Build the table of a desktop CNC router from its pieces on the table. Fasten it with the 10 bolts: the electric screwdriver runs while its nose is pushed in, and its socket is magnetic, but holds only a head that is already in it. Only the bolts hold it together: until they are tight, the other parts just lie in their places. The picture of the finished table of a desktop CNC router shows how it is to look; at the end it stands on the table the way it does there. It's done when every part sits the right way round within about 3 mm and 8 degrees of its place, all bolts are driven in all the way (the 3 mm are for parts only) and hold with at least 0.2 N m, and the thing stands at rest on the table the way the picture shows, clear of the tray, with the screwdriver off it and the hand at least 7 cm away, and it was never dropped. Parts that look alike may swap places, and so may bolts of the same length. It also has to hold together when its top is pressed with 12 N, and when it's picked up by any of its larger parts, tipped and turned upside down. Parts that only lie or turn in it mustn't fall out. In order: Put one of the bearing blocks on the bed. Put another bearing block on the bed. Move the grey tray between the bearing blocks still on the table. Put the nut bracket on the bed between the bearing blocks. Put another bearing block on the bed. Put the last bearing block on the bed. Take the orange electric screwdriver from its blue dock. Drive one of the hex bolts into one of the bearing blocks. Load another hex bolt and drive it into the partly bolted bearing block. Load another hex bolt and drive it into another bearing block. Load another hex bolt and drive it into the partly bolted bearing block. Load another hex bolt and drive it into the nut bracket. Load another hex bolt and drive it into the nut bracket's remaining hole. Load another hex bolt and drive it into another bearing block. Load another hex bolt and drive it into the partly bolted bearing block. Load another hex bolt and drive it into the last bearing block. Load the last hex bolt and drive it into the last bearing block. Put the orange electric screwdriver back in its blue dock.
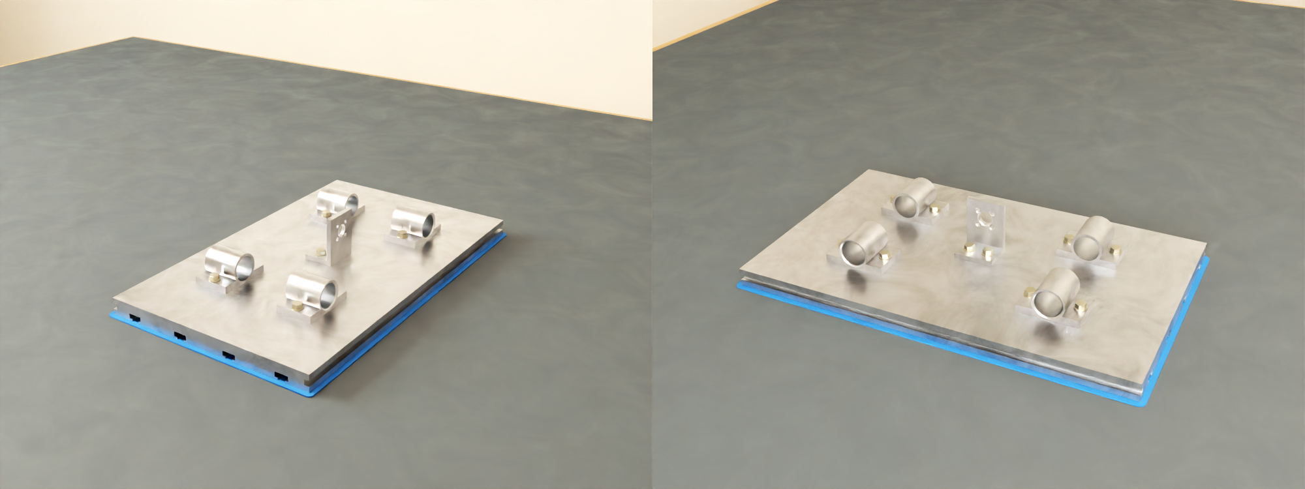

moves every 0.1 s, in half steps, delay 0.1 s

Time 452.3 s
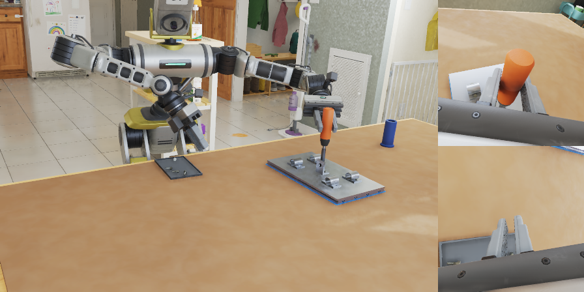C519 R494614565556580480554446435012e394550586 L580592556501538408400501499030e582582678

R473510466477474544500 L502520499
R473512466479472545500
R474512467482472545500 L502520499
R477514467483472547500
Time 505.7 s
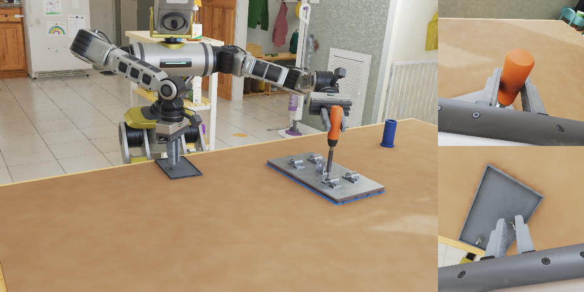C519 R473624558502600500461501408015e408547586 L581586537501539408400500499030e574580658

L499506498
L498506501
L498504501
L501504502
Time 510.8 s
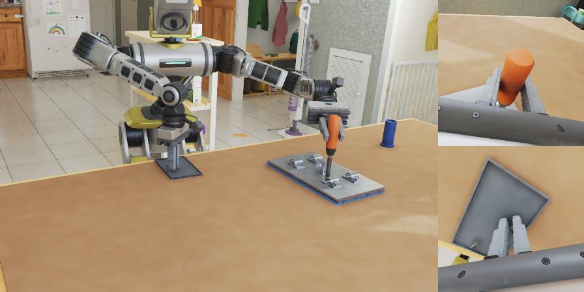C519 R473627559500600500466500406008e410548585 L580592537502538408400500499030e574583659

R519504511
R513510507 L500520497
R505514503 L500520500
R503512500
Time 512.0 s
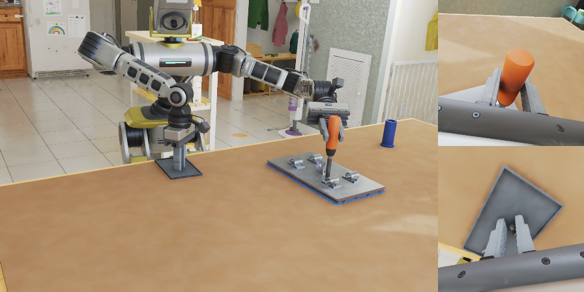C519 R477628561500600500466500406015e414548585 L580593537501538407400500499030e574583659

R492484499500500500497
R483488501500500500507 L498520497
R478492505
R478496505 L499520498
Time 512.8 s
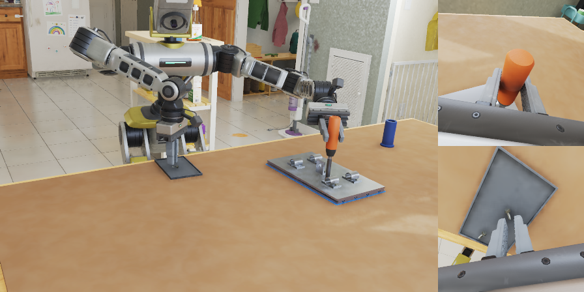C519 R471625563500600500466500406012e407545586 L580593537501538407400500498030e574583659

R502502499
L499522498503502500500
hold
hold
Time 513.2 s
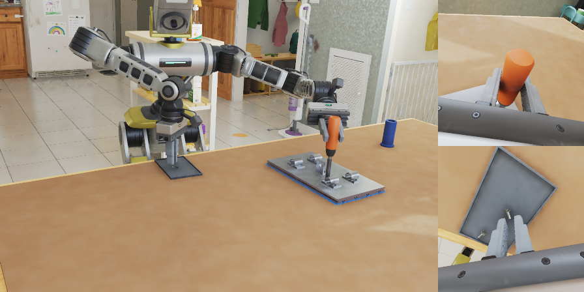C519 R471625563500600500466500406012e407545586 L580593537501538407400501499030e574583659

hold
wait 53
R502504499 L499518498
R500508500 L499510498
R500512500501498502500 L499494498
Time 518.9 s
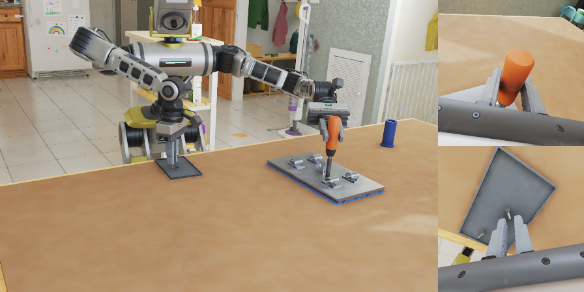C519 R471625563500600500466500406012e407545586 L580593537501538407400501499030e574583659

R501512502 L499478498
R501512502500498500500 L490462503
R501510502 L476442509
R500508500 L461452518
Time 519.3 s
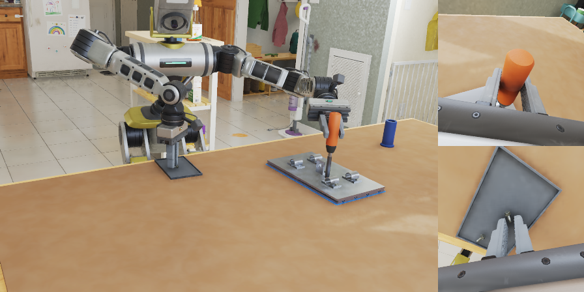C519 R471628563500600500467500405012e408546586 L579588537501539408400500499030e574581658

R500506500500500500488 L442458526e513482520
R500504500 L426462536
L417466541
L413476541
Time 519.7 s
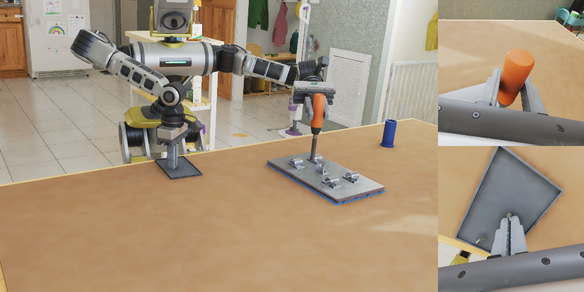C519 R471628563500600500468500405003e408547585 L567578543501539408400500499030e576578662

L407484541
L406490542
L404496543
R500500500 L403500542
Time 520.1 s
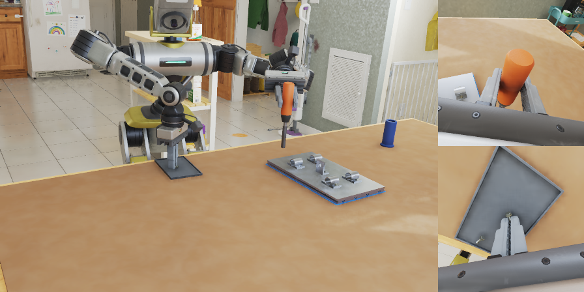C519 R472628563500600500468500405003e408547585 L547574552501539408400500499030e577578663

R498496501 L404502540e488502479
R498486501 L412504540
R500476500 L423502541
R502478499 L441504532
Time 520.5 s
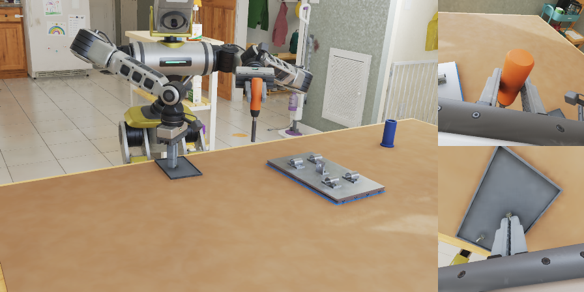C519 R471627563500600500468500405003e408546586 L527574561501539408400500499030e574579659

R500484500 L461502518
L481502508
hold
R500500500 L500500500498500501500
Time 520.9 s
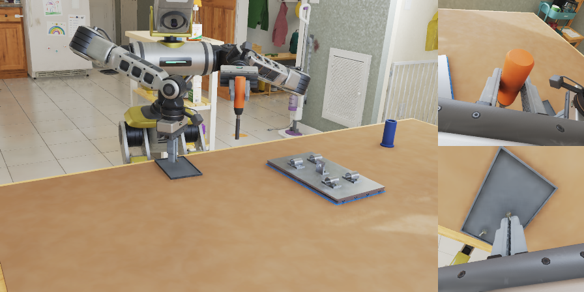C519 R471624563500600500468500405003e407544586 L518575566501539408400500499030e572580655

hold
hold
hold
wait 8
R506500501501498494500 L500498500500496500500
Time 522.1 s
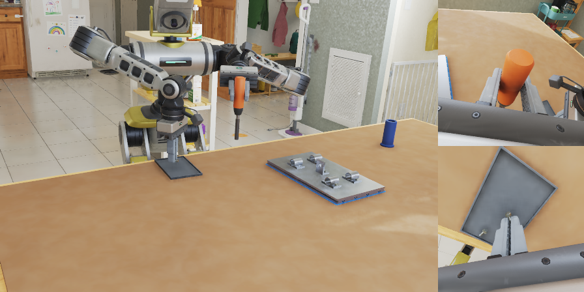C519 R471624563500600500468500405003e407544586 L518575566501538408400500499030e572580655

R515500503500496487500 L502498499500488500500
R529498505500494474500 L503500500500480500500
R545498508500490462500 L504500499500474500500e479490468
R554498510500488452500 L504500499500474500500
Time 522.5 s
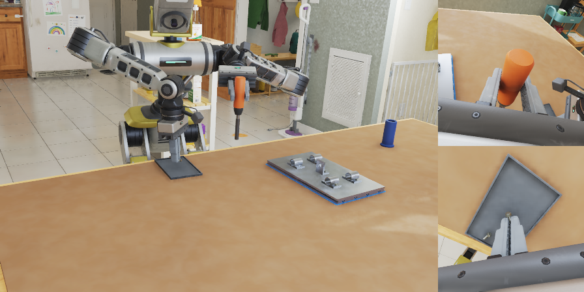C519 R475623564510599500470503405003e405546586 L518575566509538408400500490030e570580652

R563496511499486444500 L503498500500480500500
R567492510497486441500e461542496 L501498502500488500500
R567494510497486441500
R567492510494486441500
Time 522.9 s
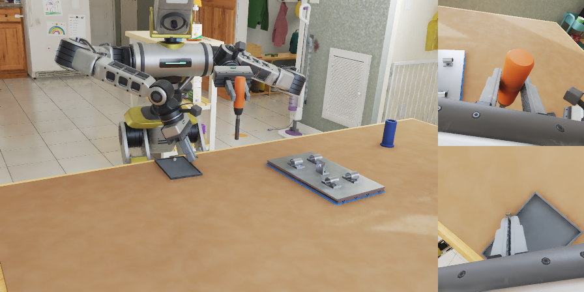C519 R488623566547588502483512402003e396554585 L519575566523538410403500476030e566579647

R564490510494488441500
R564486510491490441500
R563484509491490441500
R562482507489492442500
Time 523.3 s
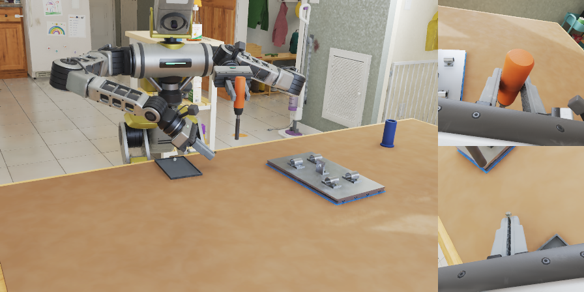C519 R503620568580560505498511401003e391570584 L519575566523538411403500475030e566579647

R556480506489494445500
R548480505491496453500
R539480504494498467500
R527482504497500480500
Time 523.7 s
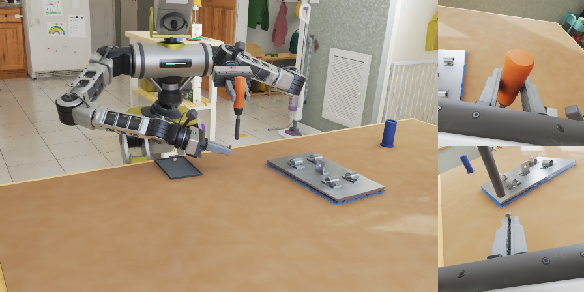C519 R515616569597524506506503400003e393597589 L519575566523539411403500475030e566579647

R515488503498500491500
R507494502499500496500
hold
hold
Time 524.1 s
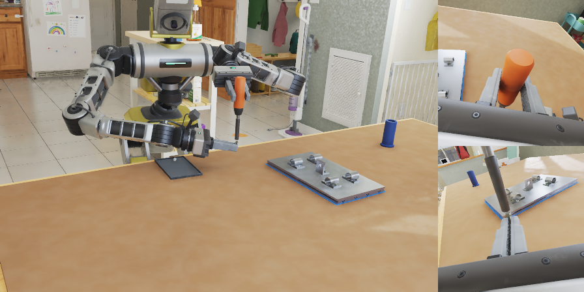C519 R519613570599515506506500400003e396603591 L519575566523538411403500475030e566579647

hold
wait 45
R500498500500498500500
R498494501500492503500
R498492501498488501500
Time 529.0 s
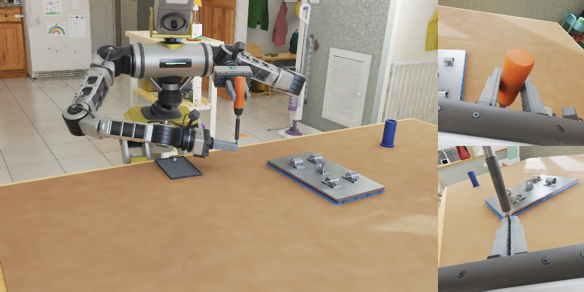C519 R519613570599514507507500400003e397603592 L519575566523538411403500475030e566579647

R498490501
R501492502500500500500
R500492500500506500500
R500492500500510500500
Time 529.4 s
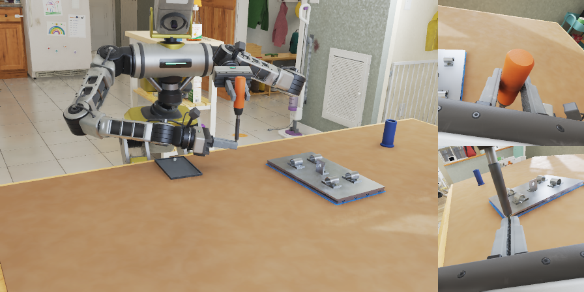C519 R518611570598515511511500401003e397602591 L519575566523539411403500475030e566579647

R500494500500514500500
R500498500500514500500
R500496500499514498500
R499498498499512498500
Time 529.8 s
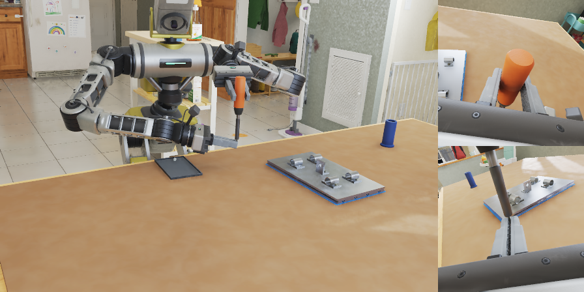C519 R519611570599516502502500400003e395599590 L519575566523539411403500475030e566579647

hold
hold
R500498500
hold
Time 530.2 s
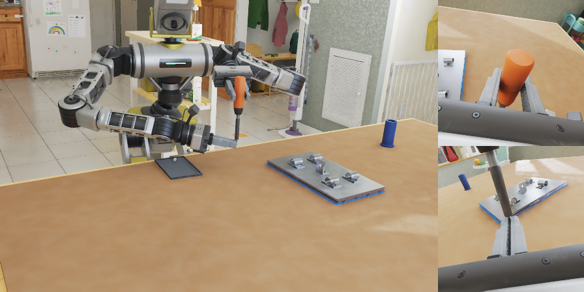C519 R518611570599516497497499400003e394596589 L519575566523538410403500475030e566579647

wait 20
R500498500502500499514
R500498500502500499511
hold
R497502502 L500494500
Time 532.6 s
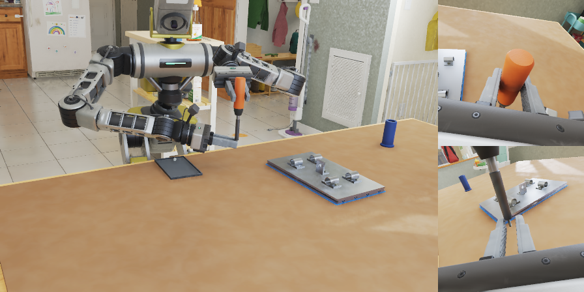C519 R518610570599515497497500400014e394596589 L519575566523539411403500475030e566579647

R494502502 L500490500
R490504500 L503486500
R486504501 L508484501
R481504502505502506500 L527482499500504500500
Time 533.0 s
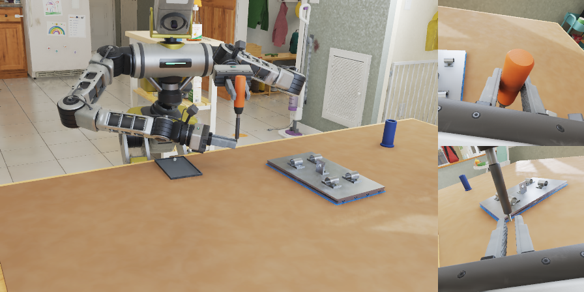C519 R517611570599515497497500400014e393596589 L519574566523539411403500475030e566578647

R477506503511502514504 L544480498500508500500
R473504504517504522500 L563484496500510500500
R465504505527508530500 L573492493499510498500
R460502501532512536500 L585500491499512498500e541500570
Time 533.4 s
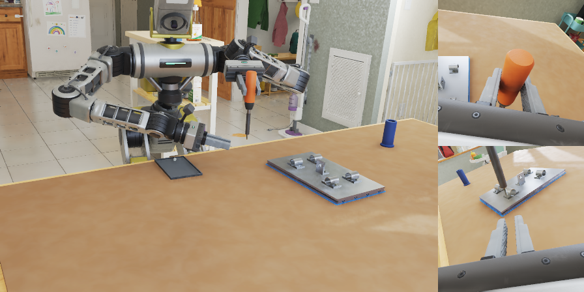C519 R512612571597525497495507400014e389584586 L528570565518539410402500480030e572578654

R457506501534514539504e513364500 L592508490500512500500
R457506504535516541497 L596518492500512500500e532502572
R453508505535520544500 L592526493500512500500
R452502507532524543500 L582530496499512498500
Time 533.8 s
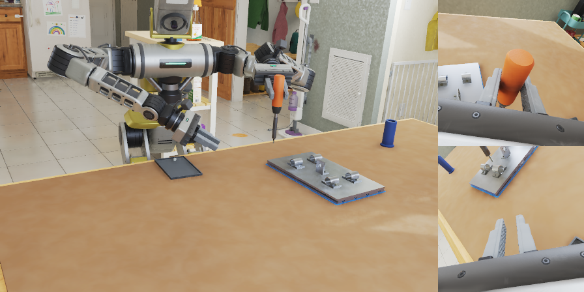C519 R503613572585552497479529406015e391554585 L548573563510539409401500489030e579578669

R451508509529526543500 L567540495500512500500
R451508509528528544500 L551540493500508500500
R451508509525530544500e534442529 L535538495500506500500
R452510507522530544500e526466520 L519532498
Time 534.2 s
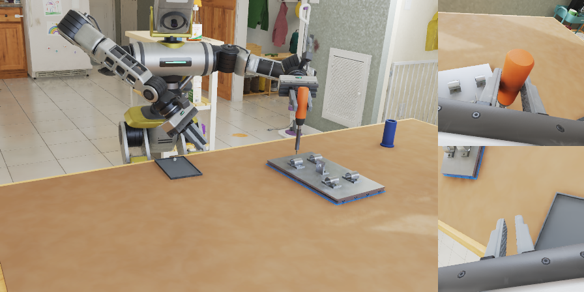C519 R492614573564577497451537421015e399532592 L563580562502539408400500498030e582580679

R451512509522532544500e523480513 L507522499
R451514509518534545500e522488505 L500514500
R451518509514536543500e524500498 L500510500
R457522507511536542500e528508493 L497506500
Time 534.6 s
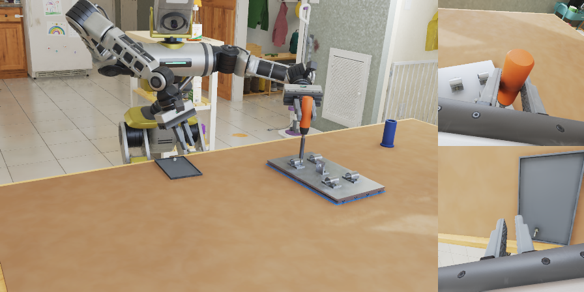C519 R481617575534594498423527442015e404527595 L566586561501539408400500499030e582581680

R464524506508534539500e531516491 L497506500
R474524503505526532500e528522488 L497506500
R483526501502518522500e522526485 L500506500
R491522502502512512500 L500504500
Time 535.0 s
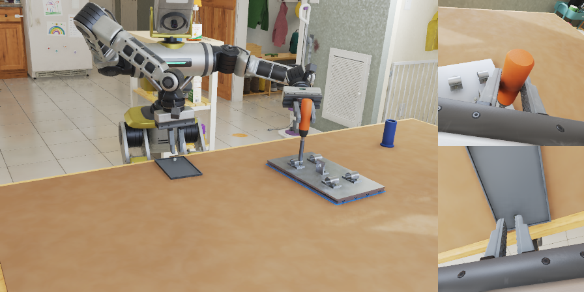C519 R473622576506600500407505464015e410530593 L565588561501539408400500499030e582582680

R496514501e503518490
R500506500501500502500 L500504500
hold
hold
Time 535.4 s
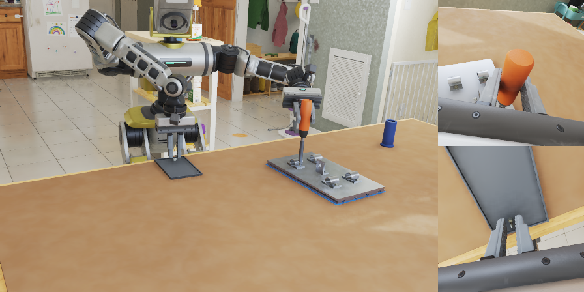C519 R472625576500600500405500469015e411534591 L565588561501539408400500499030e582582680

hold
hold
hold
L500504500500500500500
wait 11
L502504499
L502502499
L503498498
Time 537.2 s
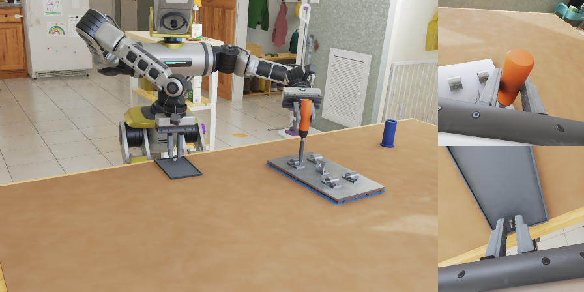C519 R472625576500600500405500469015e411534591 L565588561501538408400500499030e582582681

hold
hold
L500500500
L500504500
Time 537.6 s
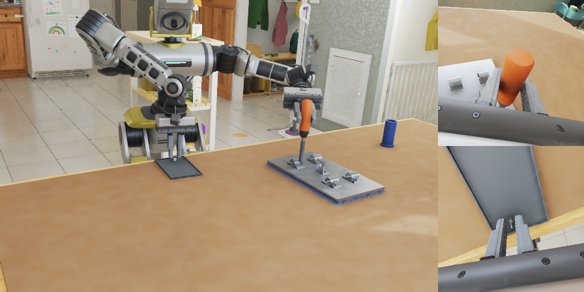C519 R472625576500600500405500469015e411534591 L566588561501539408400500499030e582582680

hold
L500500500
hold
hold
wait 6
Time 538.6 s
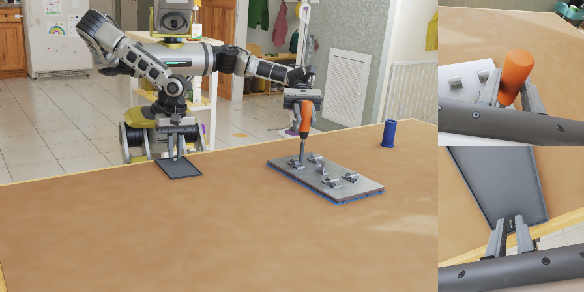C519 R472625576500600500405500469015e411534591 L566589561501539408400500499030e582582680

hold
L501500502
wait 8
L500498500
R500502500500502500500
R500506500500506500500e496510495 L500500500
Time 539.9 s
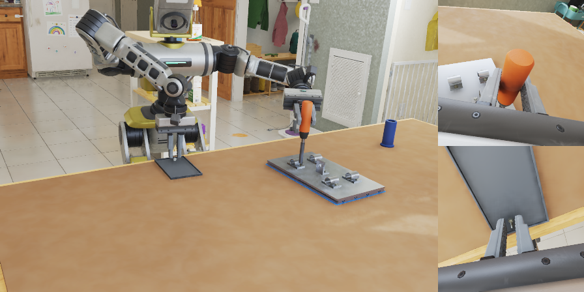C519 R472625576500600500405500469015e411534591 L566589561501539408400500499030e582583681

R500510500500508500500e494516492 L498504501
R500512500500510500500 L500510503
R501510502500508500500e497514492 L500512503
R500510503 L500516503
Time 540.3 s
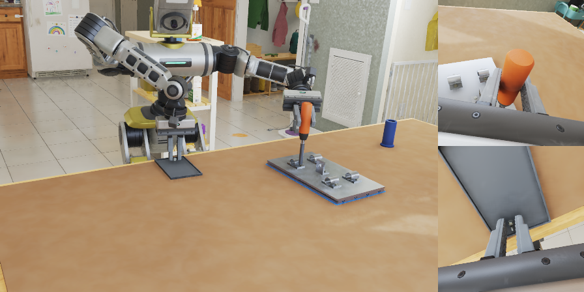C519 R472627576500600500403500475015e411536590 L566590561501538408400500499030e582583681

R500508500e492516493 L498518501
R502506499 L500520500
Re493512495 L500518500
hold
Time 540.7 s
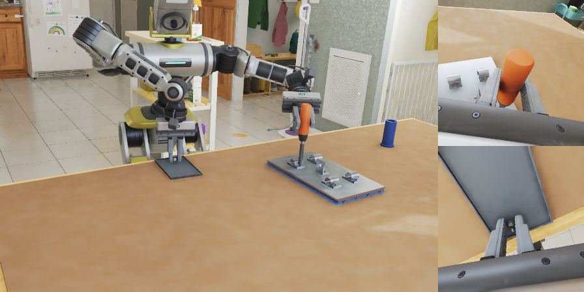C519 R472628576500600500403500475015e410539588 L565591562501537407400500499030e582584681

hold
hold
R500504497500500500493
L500516497
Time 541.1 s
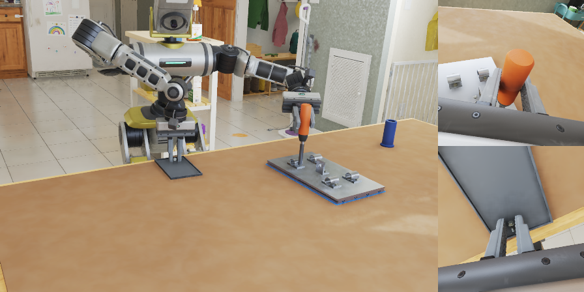C519 R472628576500600500403500476015e409540588 L565591562501537407400500499030e582584682

hold
hold
hold
R500504500500500500497
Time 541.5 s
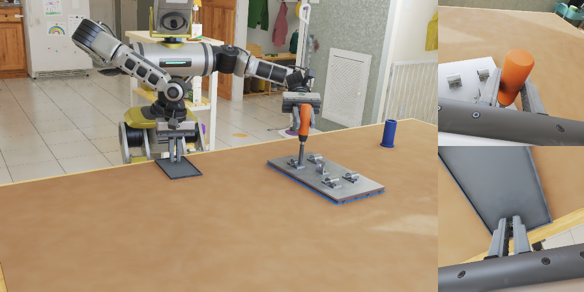C519 R472628576500600500403500476009e409540588 L565591562501538407400500499030e582584681

hold
hold
hold
L499516498
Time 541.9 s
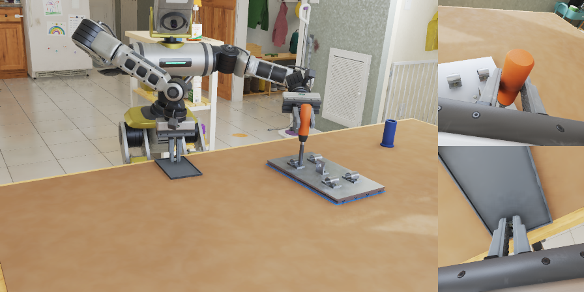C519 R472628576500600500403500476008e409540588 L565592562501538407400500499030e582584681

R500502500
R502498499
R503492498
R507488492
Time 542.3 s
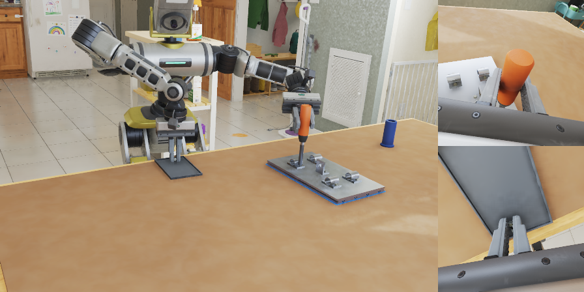C519 R472628576500600500403500476008e409540588 L565592561501538407400501499030e582584681

R509492485
R511500481 L499514498
R509506485 L499516498
R505508493
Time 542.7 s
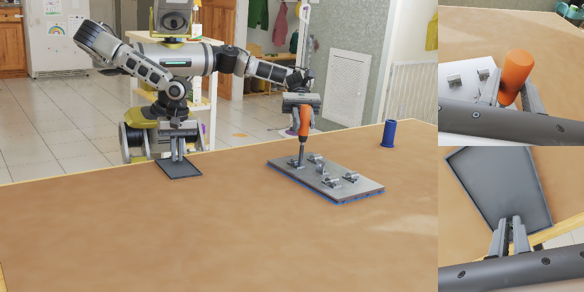C519 R474627573500600500403500476008e410540588 L565592561501538407400501499030e582584681

R500510497 L499514498
R500508500
R500506500500500500507
L499514498
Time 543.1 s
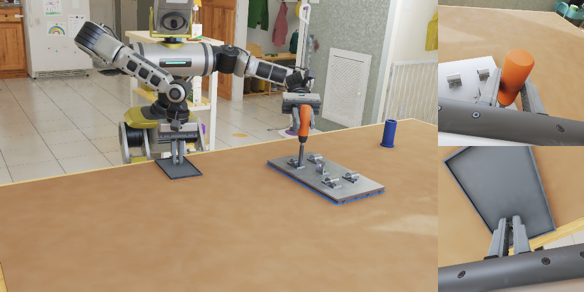C519 R474628573501600500403501476011e411542587 L565592561501538407400501499030e582584681

hold
hold
L499514498
hold
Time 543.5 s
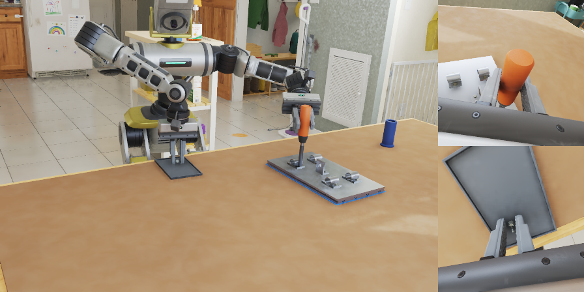C519 R474628573500600500403501476015e411542587 L565592561501538407400501499030e582584681

R500500500 L499516498
R500496500
R498488504500500500497 L499514498
R497484512 L499516498
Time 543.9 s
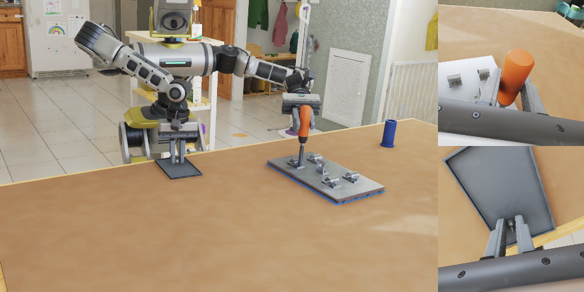C519 R474628573500600500403500476014e411541588 L565592561502538407400501498030e582584681

R497486518
R497494518 L500516500
R497498512
L500516500
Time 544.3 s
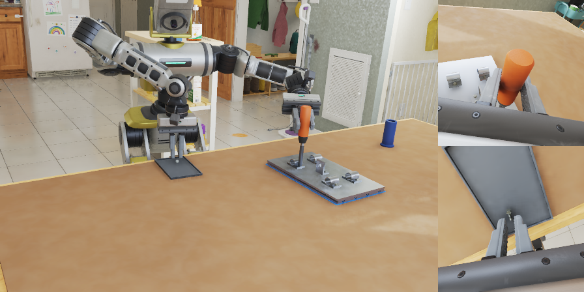C519 R473625577500600500403500476012e409539588 L565593561501538407400500499030e582584681

hold
L500516500503500500500
L502516499
hold
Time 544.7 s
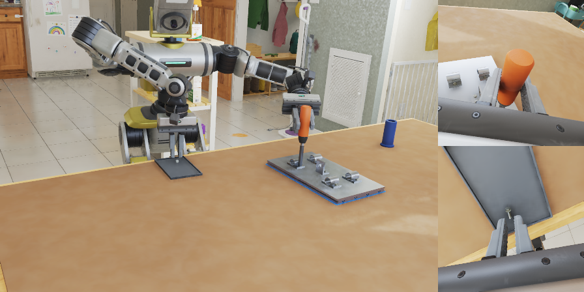C519 R473625577500600500403500476012e409539589 L565593562501537407400500499030e582584682

hold
hold
hold
hold
